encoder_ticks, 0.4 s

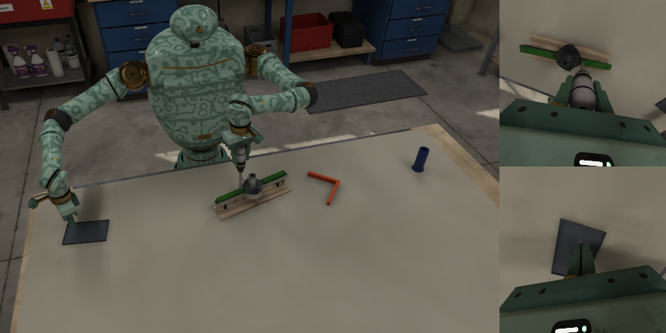R joints 48 70 -40 82 -139 105 40, 473 -533 49, 0 -1 -100, -93 -37 0, 2. L joints 100 22 -77 97 136 -128 -45, 496 69 225, 0 -1 -100, 25 -97 1, 36. Torso joints 251. Base. Camera 1556 -194 1159, -72 20 -66, 27 96 0
2597,2843,1596,2980,468,3239,2505,2,3190,2300,1175,3148,3601,588,1534,36,251,0,0,2048

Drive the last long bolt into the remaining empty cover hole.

2586,2849,1602,3015,496,3231,2483,0,3205,2301,1166,3145,3610,595,1565,26,251,0,0,2048
